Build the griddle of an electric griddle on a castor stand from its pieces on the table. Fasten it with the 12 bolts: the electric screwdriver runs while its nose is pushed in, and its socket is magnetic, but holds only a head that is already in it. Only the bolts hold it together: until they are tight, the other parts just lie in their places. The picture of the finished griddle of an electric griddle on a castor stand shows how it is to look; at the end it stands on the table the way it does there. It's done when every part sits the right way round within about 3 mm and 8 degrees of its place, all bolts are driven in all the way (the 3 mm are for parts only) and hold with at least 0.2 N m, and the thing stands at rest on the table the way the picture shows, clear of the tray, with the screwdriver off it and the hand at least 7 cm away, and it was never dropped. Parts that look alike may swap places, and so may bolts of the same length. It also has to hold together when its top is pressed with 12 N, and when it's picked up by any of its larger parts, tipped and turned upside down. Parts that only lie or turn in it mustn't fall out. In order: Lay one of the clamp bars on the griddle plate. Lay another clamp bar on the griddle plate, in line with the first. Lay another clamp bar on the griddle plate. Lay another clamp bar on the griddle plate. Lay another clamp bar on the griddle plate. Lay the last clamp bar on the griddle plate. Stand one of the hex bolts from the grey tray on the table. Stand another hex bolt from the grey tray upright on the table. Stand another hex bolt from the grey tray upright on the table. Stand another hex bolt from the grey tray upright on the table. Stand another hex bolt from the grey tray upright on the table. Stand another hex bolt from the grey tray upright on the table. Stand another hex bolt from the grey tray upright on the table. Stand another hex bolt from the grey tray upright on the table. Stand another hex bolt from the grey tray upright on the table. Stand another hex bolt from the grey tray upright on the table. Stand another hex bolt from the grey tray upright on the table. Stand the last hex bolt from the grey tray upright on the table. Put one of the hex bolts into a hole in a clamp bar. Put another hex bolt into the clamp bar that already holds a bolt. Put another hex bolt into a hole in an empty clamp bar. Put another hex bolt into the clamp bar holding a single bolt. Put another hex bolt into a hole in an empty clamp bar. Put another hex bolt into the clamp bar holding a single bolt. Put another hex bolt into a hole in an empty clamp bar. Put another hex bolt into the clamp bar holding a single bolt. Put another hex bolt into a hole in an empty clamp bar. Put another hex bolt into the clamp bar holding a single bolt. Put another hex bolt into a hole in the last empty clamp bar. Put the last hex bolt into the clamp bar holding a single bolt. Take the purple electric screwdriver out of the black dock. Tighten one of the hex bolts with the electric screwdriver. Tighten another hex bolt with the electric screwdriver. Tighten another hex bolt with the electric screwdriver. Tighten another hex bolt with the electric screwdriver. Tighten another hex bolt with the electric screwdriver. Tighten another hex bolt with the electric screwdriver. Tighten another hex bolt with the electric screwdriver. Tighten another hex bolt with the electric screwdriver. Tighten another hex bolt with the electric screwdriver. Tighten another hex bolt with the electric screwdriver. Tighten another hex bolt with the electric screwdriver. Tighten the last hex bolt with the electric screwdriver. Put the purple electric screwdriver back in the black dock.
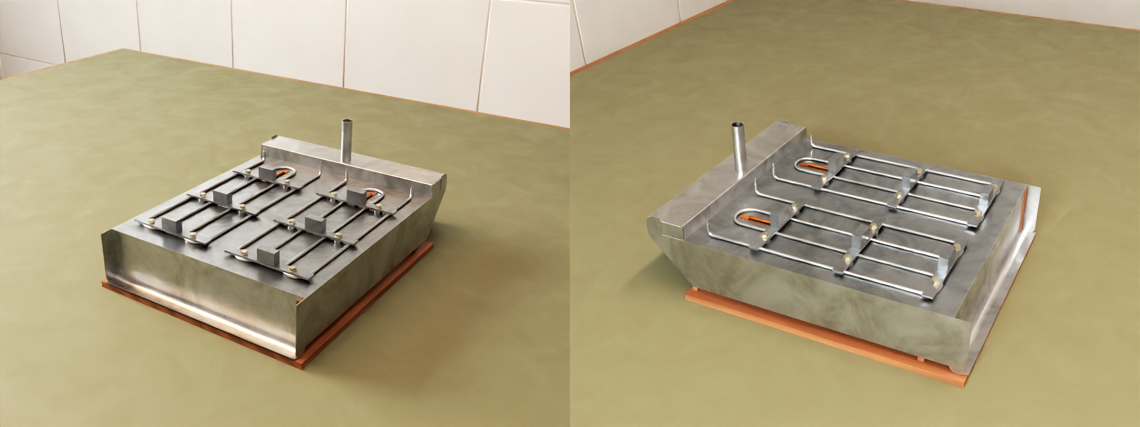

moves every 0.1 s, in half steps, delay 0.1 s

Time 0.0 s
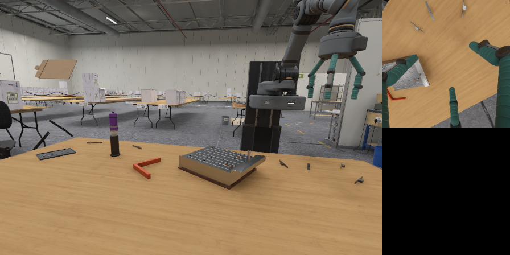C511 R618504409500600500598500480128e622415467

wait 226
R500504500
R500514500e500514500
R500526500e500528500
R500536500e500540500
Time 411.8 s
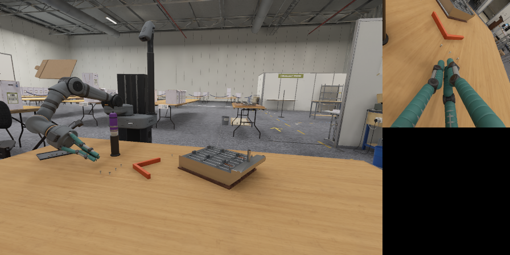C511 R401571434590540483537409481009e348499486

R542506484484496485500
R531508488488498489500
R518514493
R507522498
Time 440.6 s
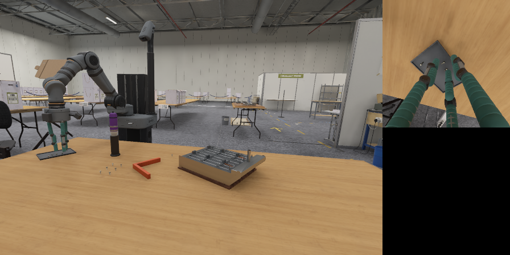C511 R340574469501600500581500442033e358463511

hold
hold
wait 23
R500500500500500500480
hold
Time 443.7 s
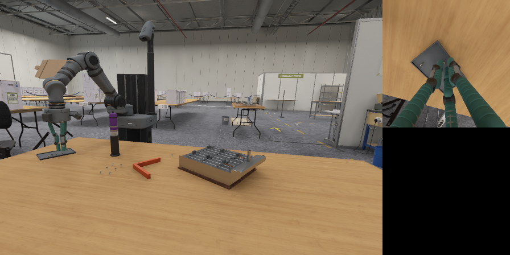C511 R340574469500600500581500442013e358463511

R500502500
R499506502497498498500
R499508502495496496500
R497510500494496495500
R499512502496498495500
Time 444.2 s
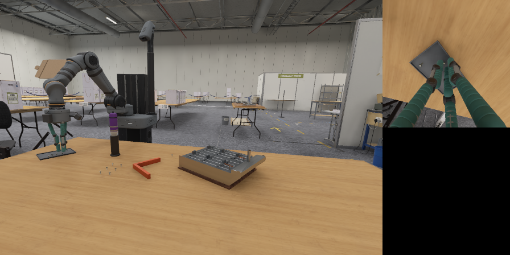C511 R340576469503600497582496444013e357463512

R499512502
R500512500498500499500
R502510501
R502508501
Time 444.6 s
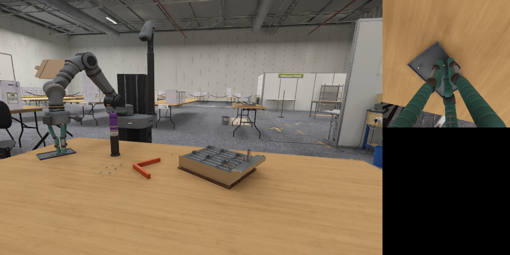C511 R340578469504600496582494444013e355464511

hold
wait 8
R500500500500500500495
hold
hold
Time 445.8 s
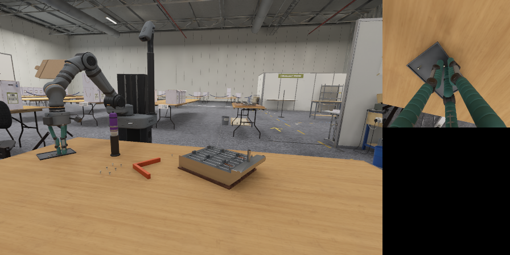C511 R340578469504600496582494444010e355464511

hold
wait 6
R500496500
R500492500
R500490500
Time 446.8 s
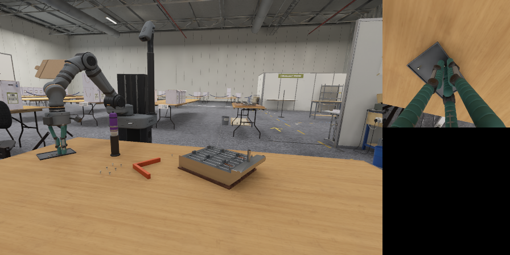C511 R340578469504600496582494444009e355464511

R500492500
hold
hold
hold
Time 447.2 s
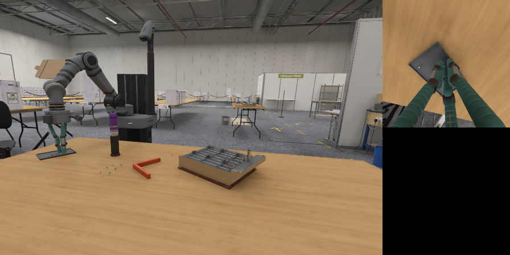C511 R340577469504600496582494444009e356463512

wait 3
R500496500
R500492500
R500484500
R500476500
R502474497
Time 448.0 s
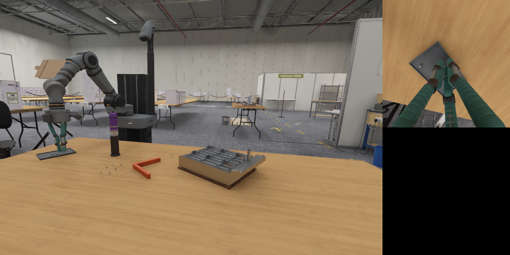C511 R340574469504600496582494444009e356462514

R508478493501498496500
R517486488498496489500
R528494483496494485500
R538500476494492478500
